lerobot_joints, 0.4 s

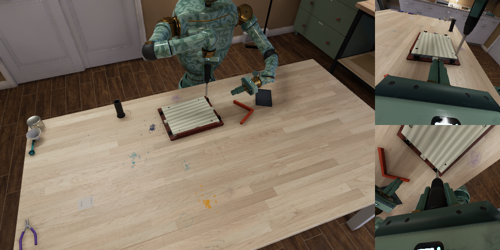R joints 111 35 -81 116 -122 123 70, 442 -120 208, 0 0 -100, -50 -86 0, 33. L joints 54 29 -46 92 128 -67 131, 530 6 106, -2 -96 -28, -100 4 -5, 2. Torso joints 212. Base. Camera 1466 -570 1030, -64 20 -74, 32 95 -1
{"right_j1.pos": 110.8, "right_j2.pos": 35.2, "right_j3.pos": -80.9, "right_j4.pos": 116.3, "right_j5.pos": -121.6, "right_j6.pos": 122.6, "right_j7.pos": 70.2, "right_grip.pos": 30, "left_j1.pos": 54.0, "left_j2.pos": 29.5, "left_j3.pos": -45.8, "left_j4.pos": 92.0, "left_j5.pos": 127.7, "left_j6.pos": -66.8, "left_j7.pos": 130.9, "left_grip.pos": 2, "t1.pos": 212.0, "forward.pos": 0.0, "left.pos": 0.0, "turn_left.pos": 0.0}

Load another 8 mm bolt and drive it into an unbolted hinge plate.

{"right_j1.pos": 110.9, "right_j2.pos": 35.2, "right_j3.pos": -80.9, "right_j4.pos": 116.3, "right_j5.pos": -121.5, "right_j6.pos": 122.7, "right_j7.pos": 70.2, "right_grip.pos": 0, "left_j1.pos": 52.9, "left_j2.pos": 29.3, "left_j3.pos": -45.6, "left_j4.pos": 92.7, "left_j5.pos": 127.7, "left_j6.pos": -64.2, "left_j7.pos": 132.8, "left_grip.pos": 0, "t1.pos": 212.1, "forward.pos": -0.1, "left.pos": 0.0, "turn_left.pos": 0.0}
